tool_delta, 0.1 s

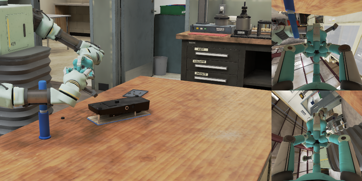R -234 345 1586, 4 -14 99, -86 49 11, 9, tips 0 -13 130, 13 6 131, -9 5 130. L -233 349 1572, -5 14 -99, 87 50 3, 12, tips 0 14 131, 12 -7 131, -12 -8 132. Base. Camera 576, 0 26 97, 100 0 0

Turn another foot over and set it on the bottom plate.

R500500500500500500491t500500500i500500500m500499500 L500500500500500500488t500494497i491505495m510507493 B500500500
